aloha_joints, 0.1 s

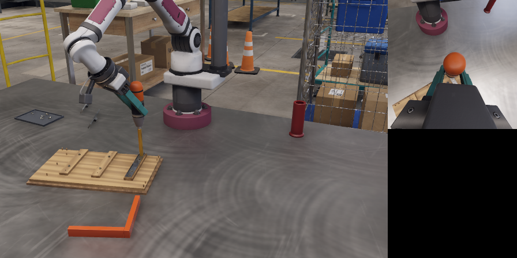R joints 4 42 82 -27 112 156, 330 15 925, -57 21 -79, 34 94 1, 34. Camera 1176 582 1318, -82 -39 -41, -42 91 -1
[0.076, 0.738, 1.439, -0.474, 1.958, 2.717, 0.43]

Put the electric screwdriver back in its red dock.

[0.076, 0.737, 1.449, -0.463, 1.937, 2.723, 0.31]
